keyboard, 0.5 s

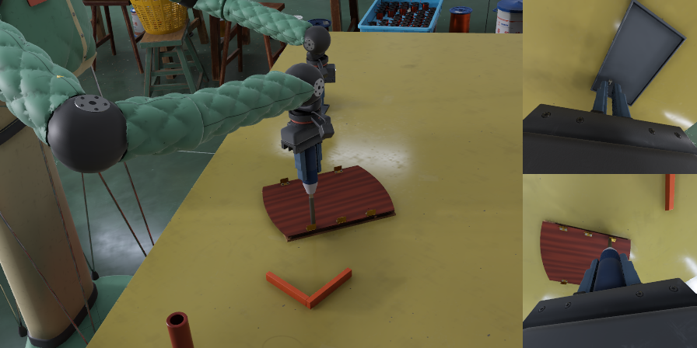R 44 722 1133, 2 100 -4, -76 -1 -65, 36. L 112 864 1775, 0 100 0, -99 0 11, 10. Camera 1655, -5 54 84, 100 9 0

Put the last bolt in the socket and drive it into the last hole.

R> x36 L> d5 r28 w5 e22
